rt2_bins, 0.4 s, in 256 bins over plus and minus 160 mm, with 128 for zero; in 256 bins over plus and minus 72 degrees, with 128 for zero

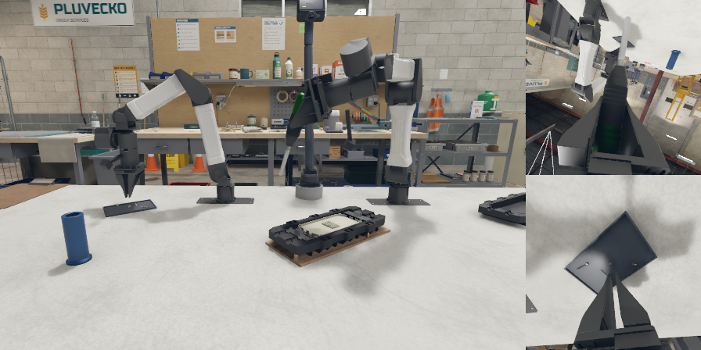R 142 -607 47, 0 -1 -100, 10 -99 1, 8. L 287 -80 279, -31 -91 -27, 95 -29 -12, 35. Camera 1019 -143 312, -97 -3 -22, -3 100 0

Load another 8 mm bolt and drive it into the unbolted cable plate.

0 127 130 125 129 128 136 227 128 128 128 128 128 128 171
